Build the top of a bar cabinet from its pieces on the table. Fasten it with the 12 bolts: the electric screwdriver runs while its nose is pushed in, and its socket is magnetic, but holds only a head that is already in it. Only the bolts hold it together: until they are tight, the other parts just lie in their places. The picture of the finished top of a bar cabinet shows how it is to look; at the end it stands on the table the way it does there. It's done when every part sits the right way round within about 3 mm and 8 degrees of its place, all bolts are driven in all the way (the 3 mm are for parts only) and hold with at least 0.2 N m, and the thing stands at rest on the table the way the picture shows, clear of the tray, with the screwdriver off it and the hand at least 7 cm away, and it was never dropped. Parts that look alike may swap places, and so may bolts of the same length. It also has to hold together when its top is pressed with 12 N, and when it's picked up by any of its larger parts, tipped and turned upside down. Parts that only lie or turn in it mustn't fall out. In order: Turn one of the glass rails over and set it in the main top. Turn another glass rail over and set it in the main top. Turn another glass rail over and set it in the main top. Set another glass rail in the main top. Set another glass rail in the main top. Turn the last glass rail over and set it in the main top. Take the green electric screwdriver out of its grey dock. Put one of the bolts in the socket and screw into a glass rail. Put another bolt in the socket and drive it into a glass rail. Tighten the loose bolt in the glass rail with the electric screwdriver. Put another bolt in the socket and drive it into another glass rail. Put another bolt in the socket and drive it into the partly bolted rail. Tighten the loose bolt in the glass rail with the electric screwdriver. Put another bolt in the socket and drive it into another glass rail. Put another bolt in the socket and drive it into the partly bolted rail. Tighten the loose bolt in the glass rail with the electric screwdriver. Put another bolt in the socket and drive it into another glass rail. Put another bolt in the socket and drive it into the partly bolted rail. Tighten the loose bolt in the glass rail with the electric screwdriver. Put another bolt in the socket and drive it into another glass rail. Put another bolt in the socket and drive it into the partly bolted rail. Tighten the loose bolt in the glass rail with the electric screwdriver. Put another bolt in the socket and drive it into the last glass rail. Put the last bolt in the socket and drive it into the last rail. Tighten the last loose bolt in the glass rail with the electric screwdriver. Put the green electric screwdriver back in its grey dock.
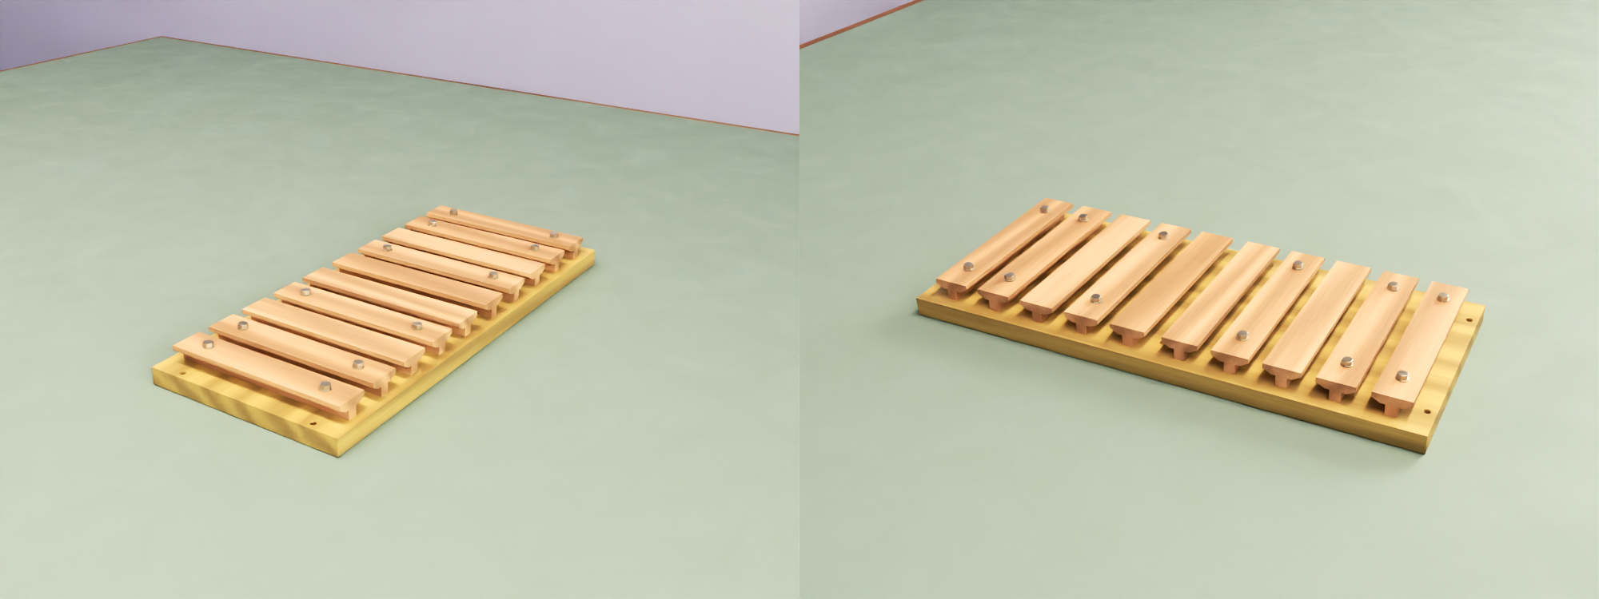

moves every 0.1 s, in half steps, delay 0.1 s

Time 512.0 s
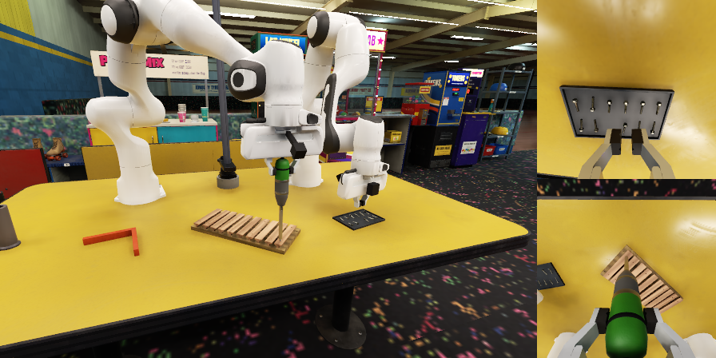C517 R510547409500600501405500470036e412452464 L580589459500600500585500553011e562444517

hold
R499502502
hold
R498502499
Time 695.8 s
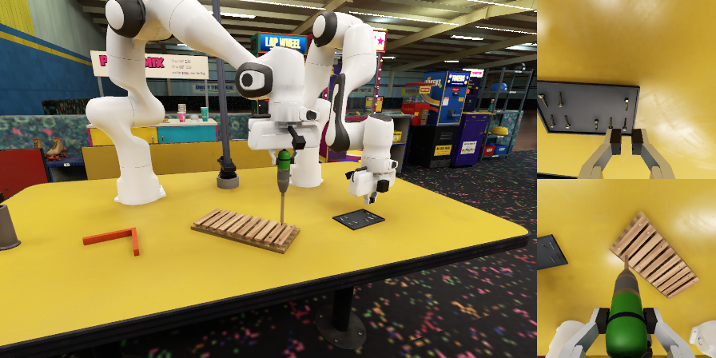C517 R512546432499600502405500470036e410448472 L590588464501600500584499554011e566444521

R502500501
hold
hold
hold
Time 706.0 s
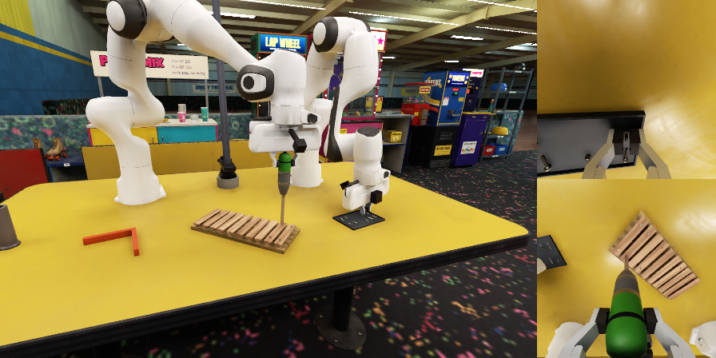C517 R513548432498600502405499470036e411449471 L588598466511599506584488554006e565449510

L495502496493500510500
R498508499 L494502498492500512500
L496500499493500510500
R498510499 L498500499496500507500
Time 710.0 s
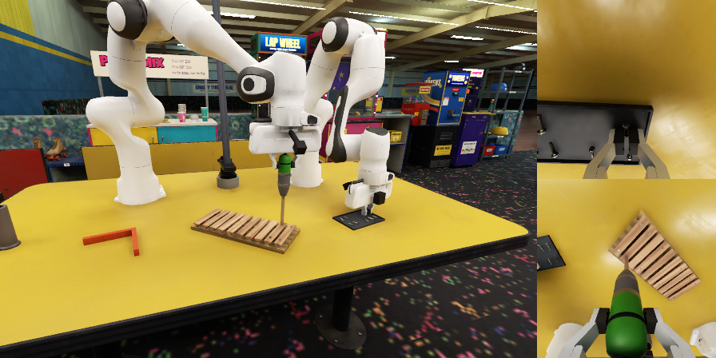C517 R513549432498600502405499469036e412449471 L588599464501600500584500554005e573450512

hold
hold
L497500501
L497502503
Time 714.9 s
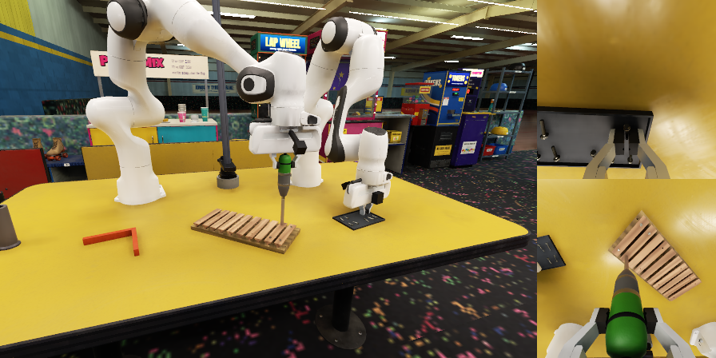C517 R513549432498600502405499470036e412449471 L587599465500600500584500554005e573450512

R499502497
R497498495503500497500
R497498489505500497500
R495500482509500497500
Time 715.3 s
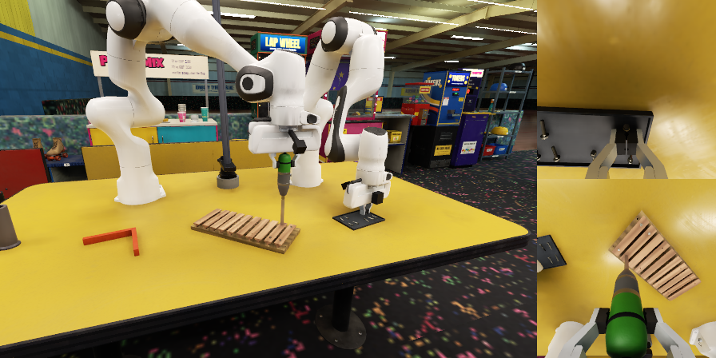C517 R512548431499600504405501469036e411449470 L587599465500600500584500554002e573450512

R493502475514500496500 L500498500
R492502466518502495500 L500486500
R492504464520502496500 L500468500
R491504462521500494500 L499440497500496500500
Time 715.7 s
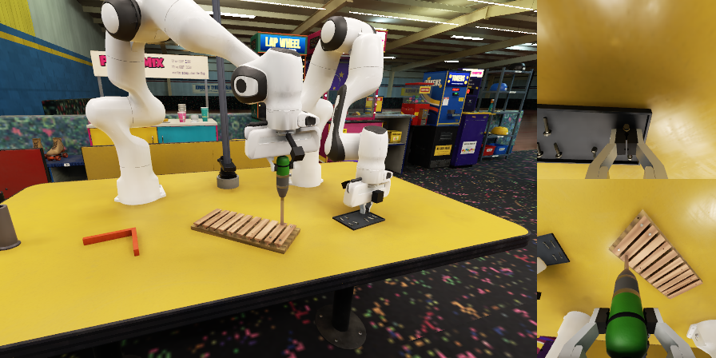C517 R511549425502598518405508470036e411451465 L587596465501600500584500554002e571448515

R491506462521500494500 L495416494500490500500
R493508460523502494500 L488406492500474500500
R493510460523502494500 L475414492502456501500
R492512460523500493500 L466434489502444501500
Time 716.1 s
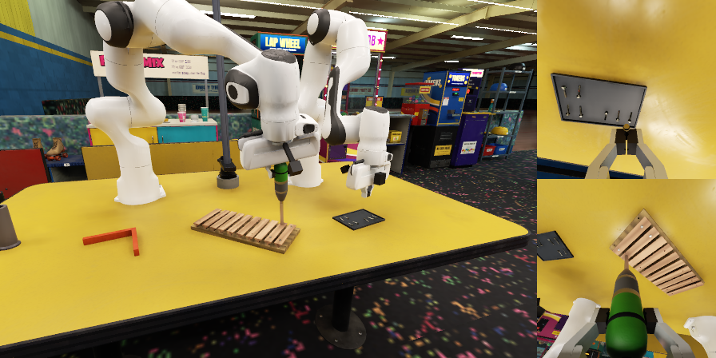C517 R509551417506593536405517472036e411457456 L584578464501600499572500569002e558438530

R489512461523500494500 L460450486502440501500
R492500466518502495500 L460460486503438503500
R493482475 L462460486502438507500
R492468491489500501500 L458464487502440513500
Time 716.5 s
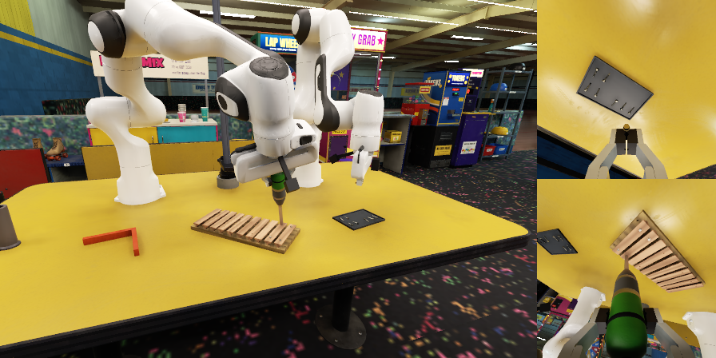C517 R507552410509588547406523475036e411461450 L577569461500600501539499592002e549436536

R489464503472498504500 L457468484504442520500
R488470511458498506500 L457476483504450526500
R485476514453498509500 L459482483503458532500
R485478514453500511500 L463486484499466535500
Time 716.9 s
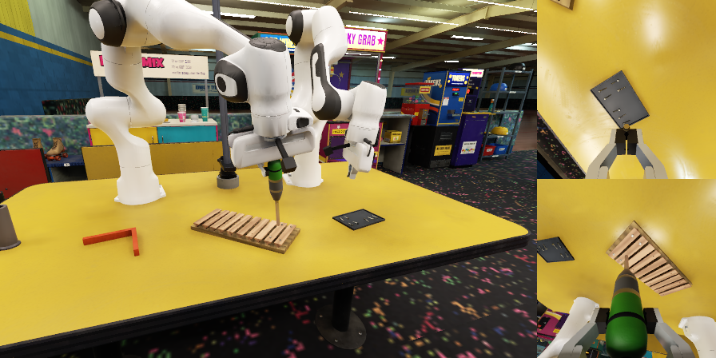C517 R505545411505597523405512470036e408452461 L567563458481598500496500600002e545435540

R486480510457502510500 L464488482497472537500
R491494508473502506500 L460494481493474544500
R496506505486500504500 L456498480488474553500
L455504482486480558500
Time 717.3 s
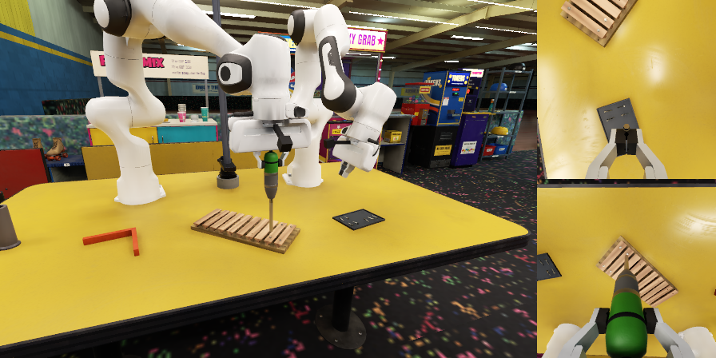C517 R503544413500600502405501469036e407448468 L558561454453587488476500597002e547436538

R499500502498500499500 L457508483485488562500
L462514482482494564500
L468518482480496563500
L471518485480498563500
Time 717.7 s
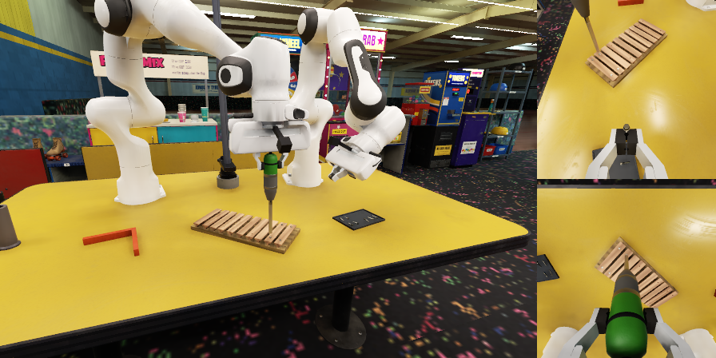C517 R503544413501600501405501469036e406447468 L550563450425562477471499596002e555438531

L468516488480500563500
L464514487482498559500e587556435
L459512485484498552500
L458508487490500532500
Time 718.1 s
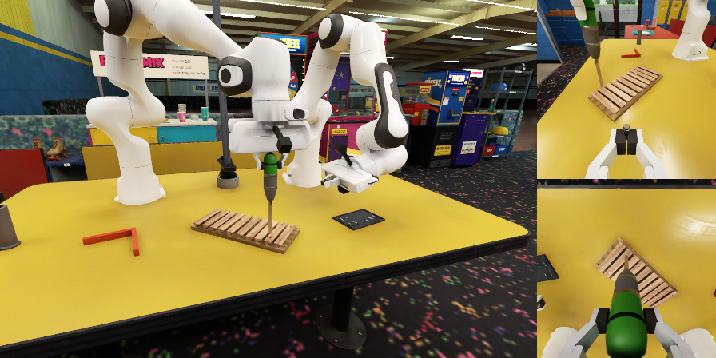C517 R503544413501600501405501469036e406447468 L542566446406517471470500595002e575450514

L466506489496500513500
L481502494
hold
hold
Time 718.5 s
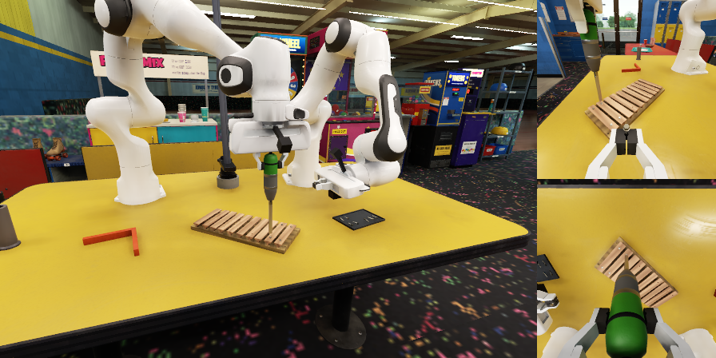C517 R503544413501600501405501470036e406447468 L537567445405511470470500595002e576453511

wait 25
R500500500
R500508500
R499514502
R499514502
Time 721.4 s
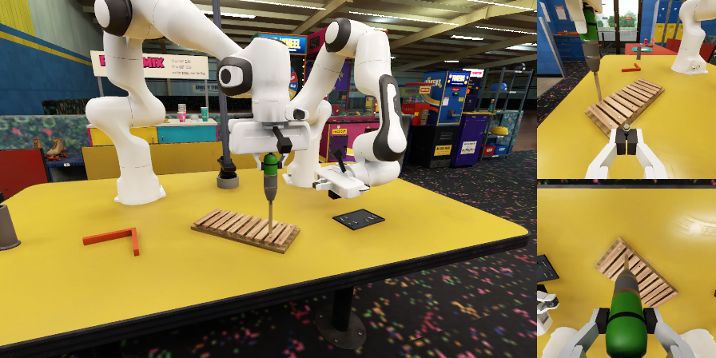C517 R503545413501600501405501469036e407448468 L537567445405511470470500595002e576453511

R502508501
hold
hold
R500500500
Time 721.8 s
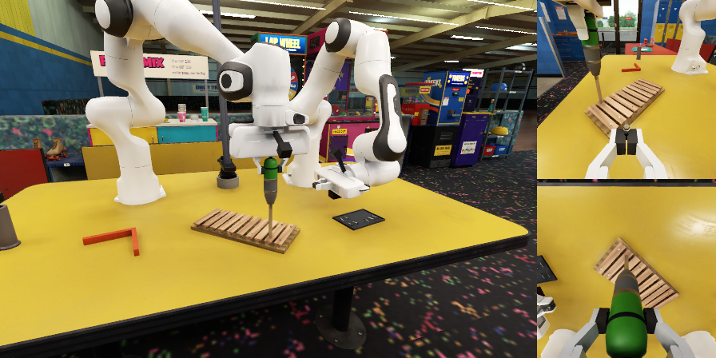C517 R503547413500600501405501470036e407448467 L537567445405511470470500595002e576453511

hold
hold
hold
hold
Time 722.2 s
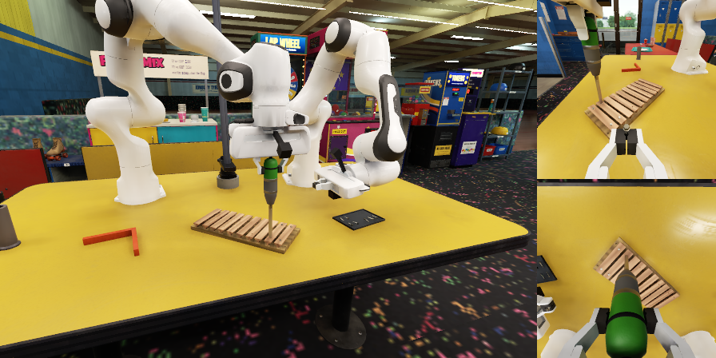C517 R503547413501600501405501469036e407448467 L537567445405511470470500595002e576453511

hold
hold
hold
hold
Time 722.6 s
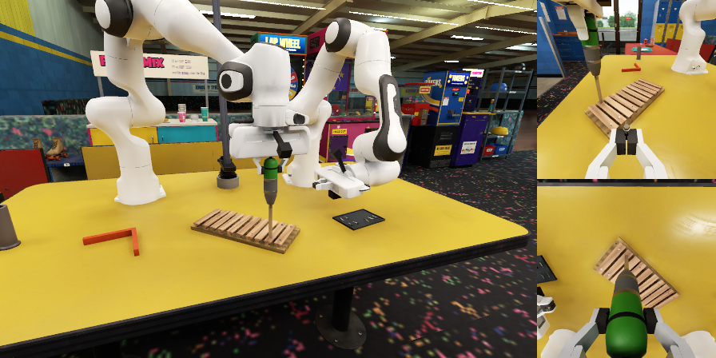C517 R503547413501600501405501469036e407448467 L537567445405511470470500595002e576453511

hold
hold
hold
hold
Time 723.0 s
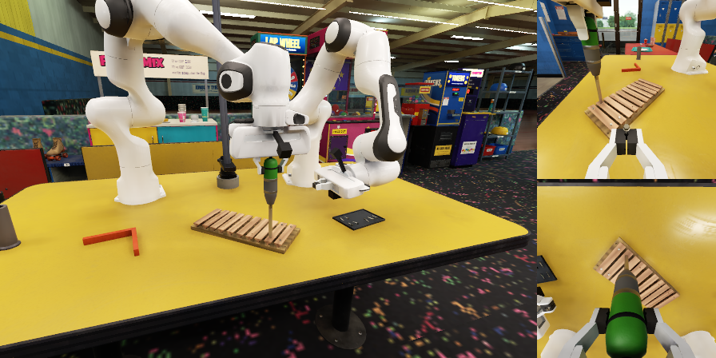C517 R503547413501600501405501469036e407448467 L537567445405511470470500595002e576453511

hold
hold
hold
hold
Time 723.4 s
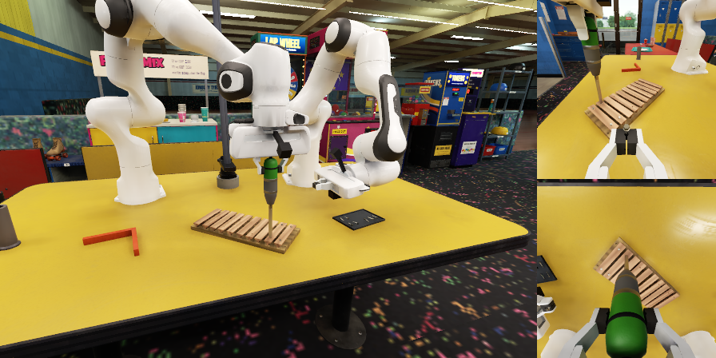C517 R503547413501600501405501469036e407448467 L537567445405511470470500595002e576453511

hold
hold
hold
hold
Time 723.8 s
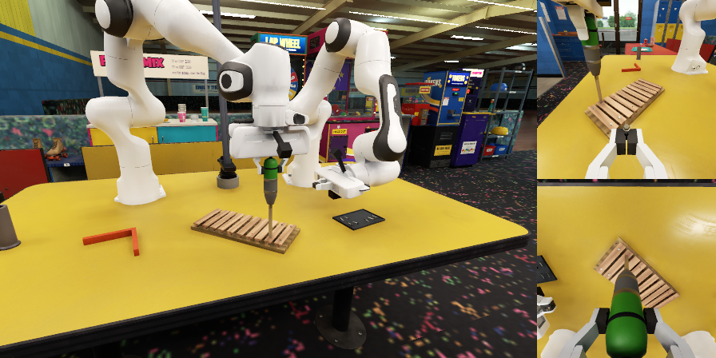C517 R503547413501600501405501469036e407448467 L537567445405511470470500595002e576453511

hold
hold
hold
hold
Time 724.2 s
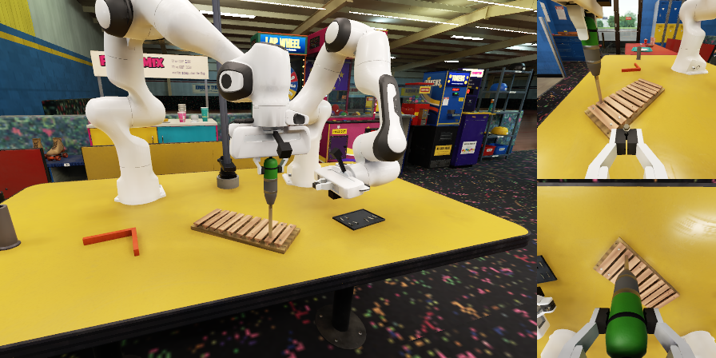C517 R503547413501600501405501469036e407448467 L537567445405511470470500595002e576453511

hold
hold
hold
hold
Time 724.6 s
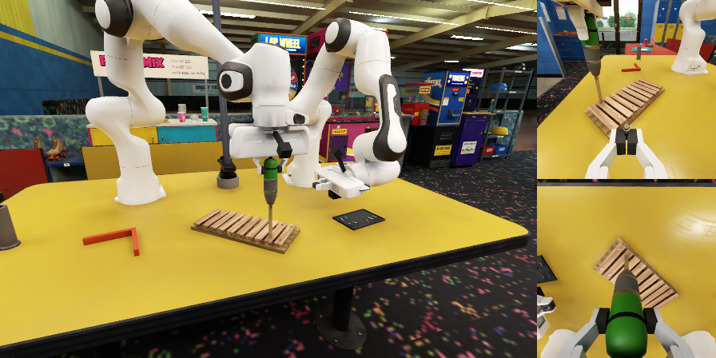C517 R503547413501600501405501469036e407448467 L537567445405511470470500595002e576453511

hold
hold
hold
hold
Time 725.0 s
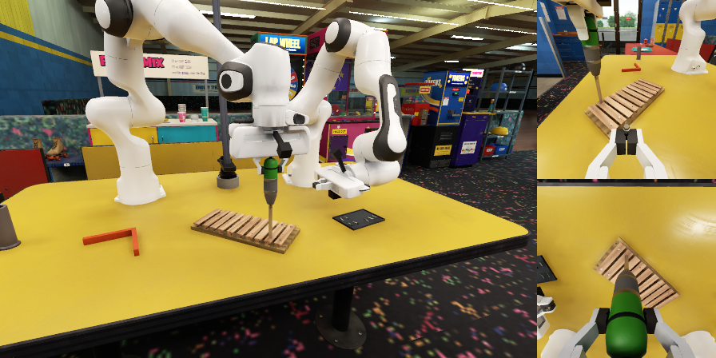C517 R503547413501600501405501469036e407448467 L537567445405511470470500595002e576453511

R502502501
R502504501
R501508503
R500510500
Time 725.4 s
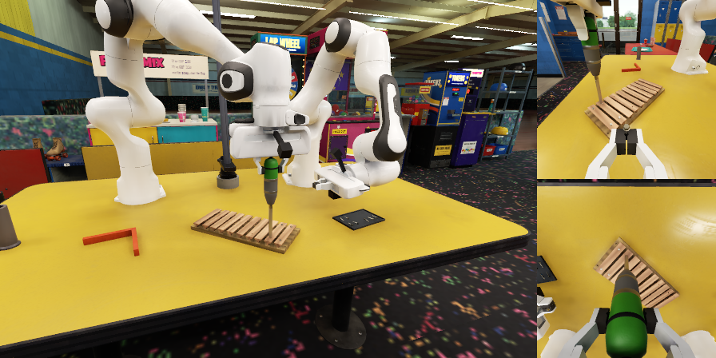C517 R503547413500600501405500470036e408448467 L537567445405511470470500595002e576453511

R500512500
R500512500
hold
R500508500
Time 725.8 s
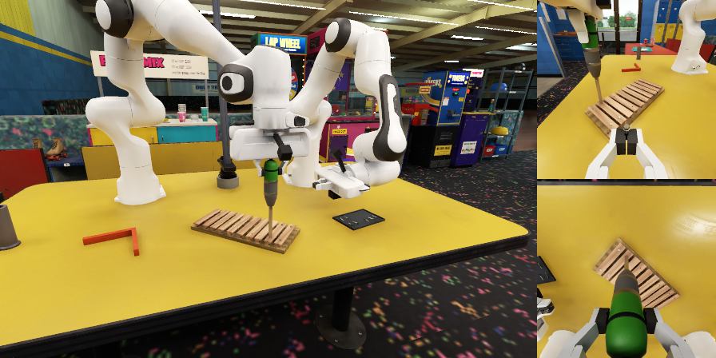C517 R503548413500600501405500470036e408449467 L537567445405511470470500595002e576453511

hold
hold
hold
hold
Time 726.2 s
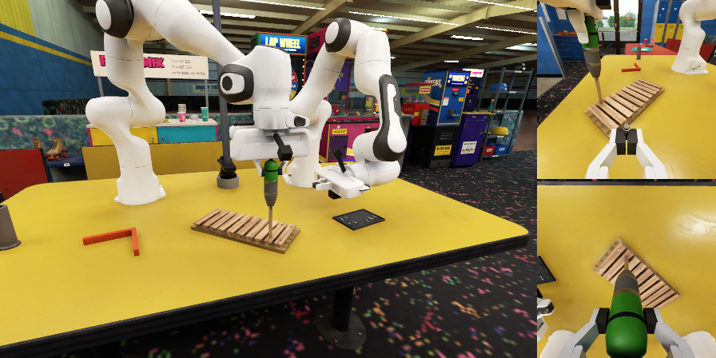C517 R503548413500600501405500469036e408449466 L537567445405511470470500595002e576453511

hold
R499506502
hold
hold
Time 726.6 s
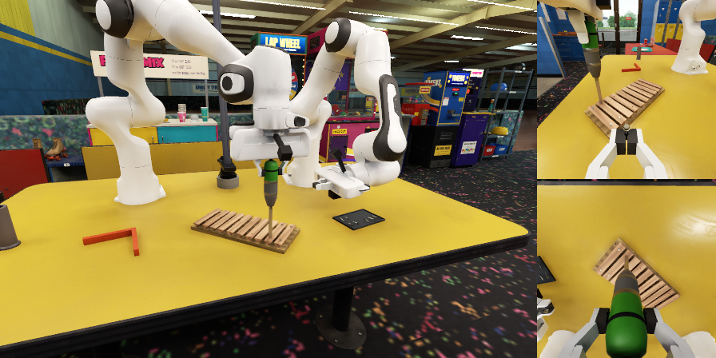C517 R503548413500600501405501470036e408449467 L537567445405511470470500595002e576453511

hold
hold
hold
hold
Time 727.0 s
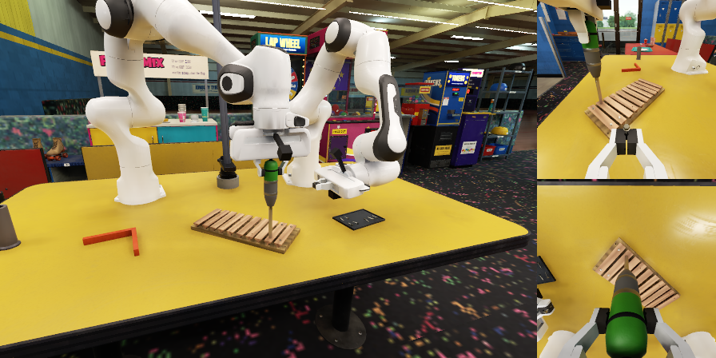C517 R503548413500600501405501469036e408449467 L537567445405511470470500595002e576453511

R500506500
hold
R500508500
hold
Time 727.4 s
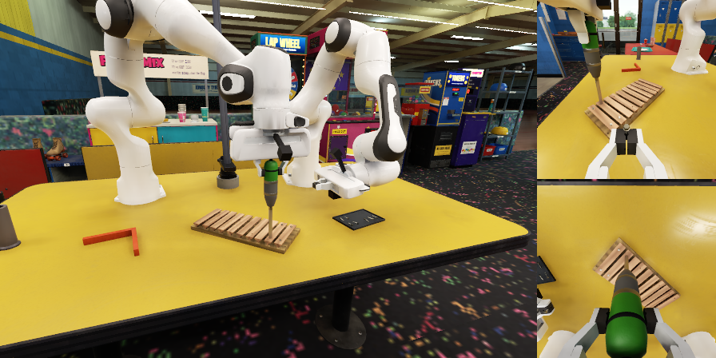C517 R503549413500600501405500469036e408449467 L537567445405511470470500595002e576453511

hold
hold
R500508500
hold
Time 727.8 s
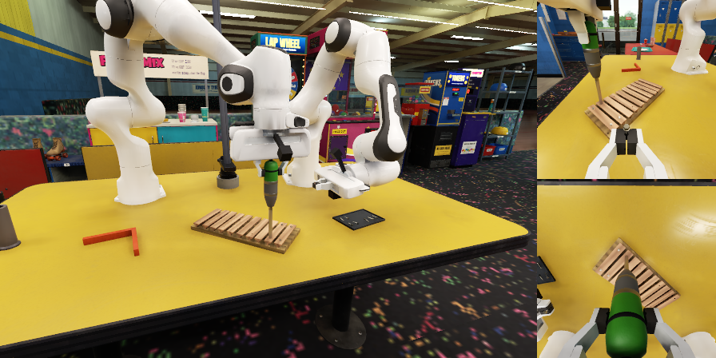C517 R503549413500600501405500469036e408449466 L537567445405511470470500595002e576453511

hold
hold
R499508502
hold
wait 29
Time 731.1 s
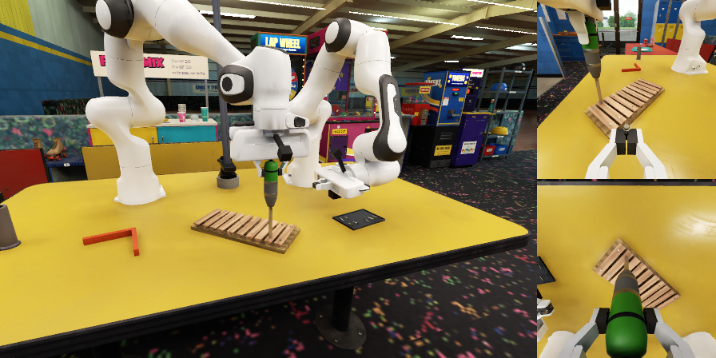C517 R503549413500600501405500469036e408449466 L537567445405511470470500595002e576453511

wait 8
R500504500
R500498500
R498496493504500499500
R497500482509500497500
R494502471518500495500
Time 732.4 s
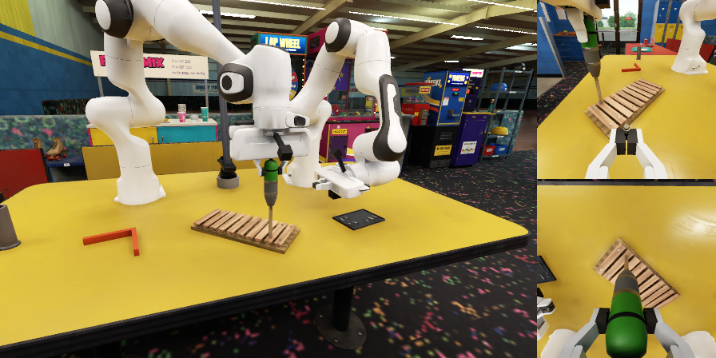C517 R503548411501600505405502469036e408449465 L537567445405511470470500595002e576453511

R492502464521500494500
R490504459525502493500
R487508454527502494500e495530448
R486512450528502492500
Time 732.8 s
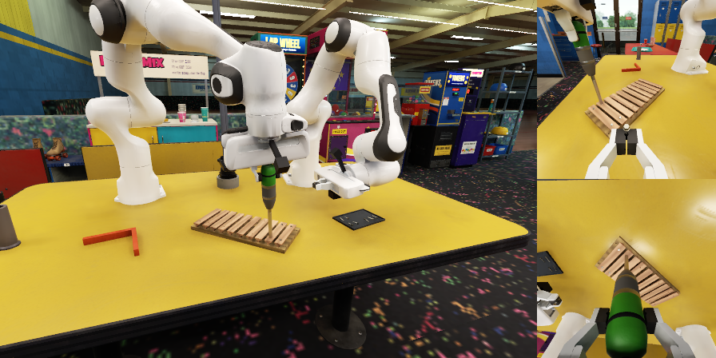C517 R501549404505598521405511470036e408453459 L537567445405511470470500595002e576452511

R486514450528502492500
R488516452527500494500
R491516453527500494500
R497496468518500495500
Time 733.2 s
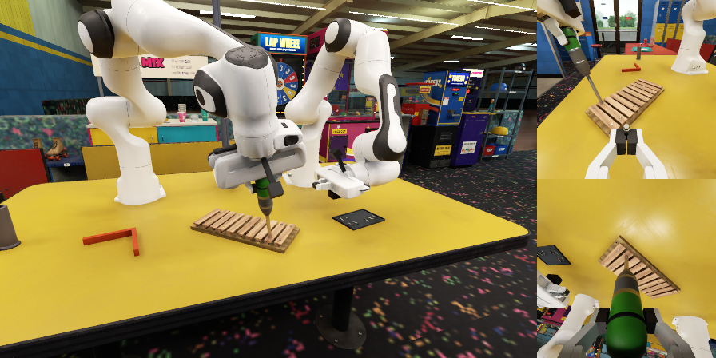C517 R498552393510589545406523475036e408465444 L537567445405511470470500595002e576453511

R504464489504500499500
R519436519491500501500
R533434544484500504500
R542438561480498502500
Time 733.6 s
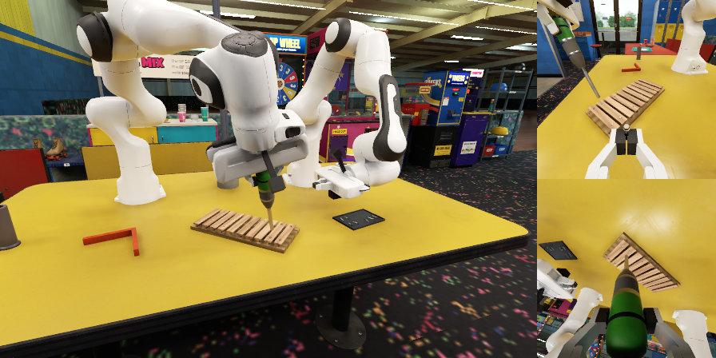C517 R500544394510589544406523475036e408464445 L537567445405511470470500595002e576453511

R543436564478498504500
R545430564478498504500
R553428567478498504500
R555430567478500504500
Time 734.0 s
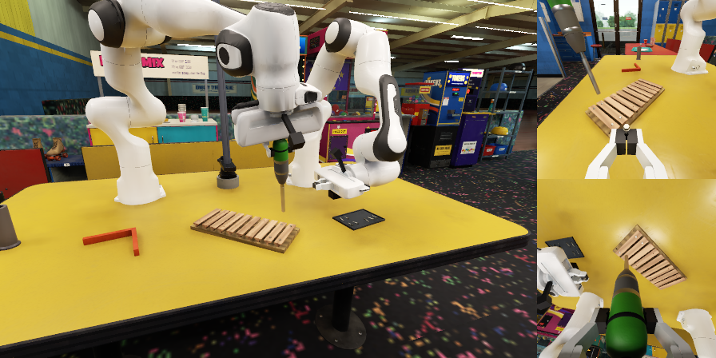C517 R510531407507595529406516471036e409455456 L537567445405511470470500595002e576453511

R555432567477500506500
R551434564477500506500
R551432566480500504500
R549436565480500504500
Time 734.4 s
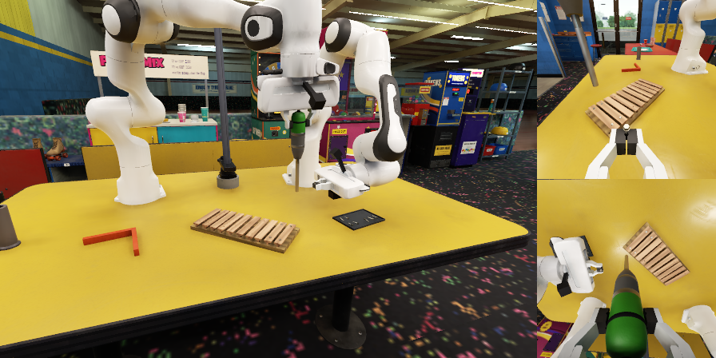C517 R522515423503599511405506469036e412451467 L537567445405511471470499595002e576453511

R552446568482500505500
R555470572487500502500
R556492576494500500500
R545508564
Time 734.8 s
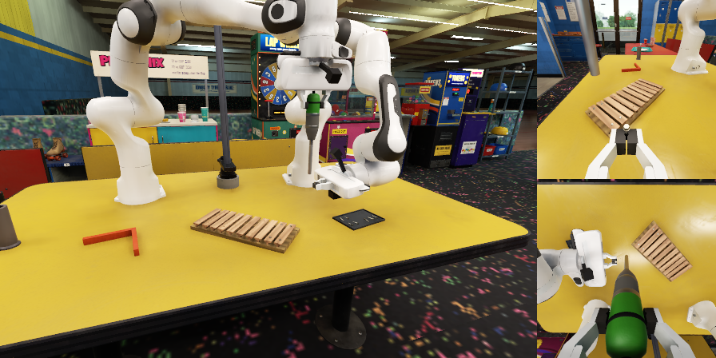C517 R534508438501600501405501470036e418452472 L537567445405511471470500595002e576453511

R528520538500500500500
R511518512
hold
hold
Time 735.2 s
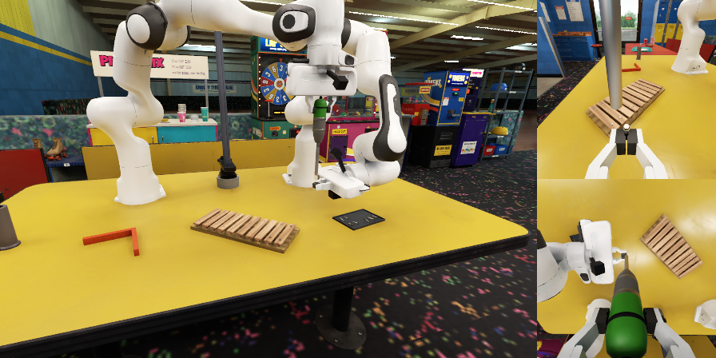C517 R537512443500600501405501470036e421454473 L537567445405511470470500595002e576453511

R500496500
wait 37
L500500500500500500505
hold
hold
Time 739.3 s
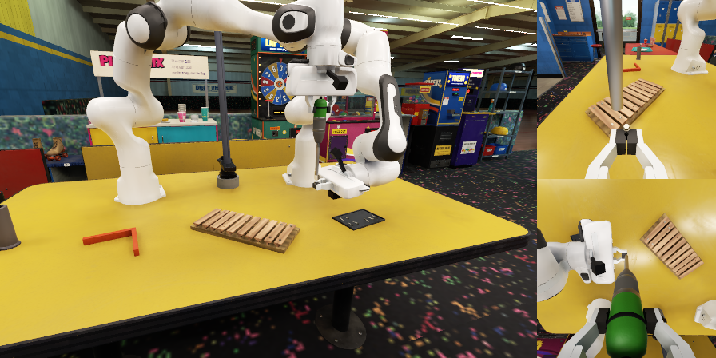C517 R537512443501600501405501470036e421454473 L537567445405511470470500595002e576453511

hold
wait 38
R501506504
R500514508
R498524512
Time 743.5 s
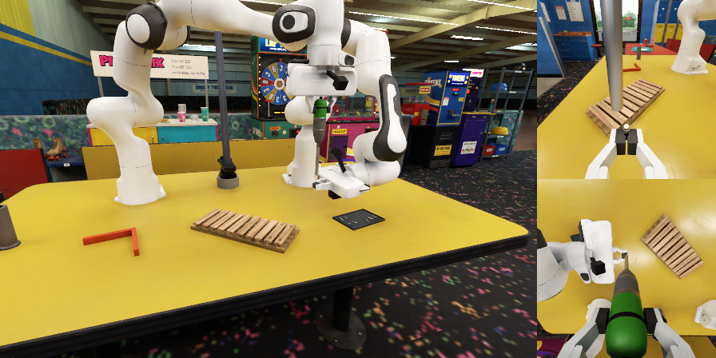C517 R538513444501600501405501470036e421454473 L537567445405511470470500595002e576453511

R497524510
R496520505
R497510501
R498502499
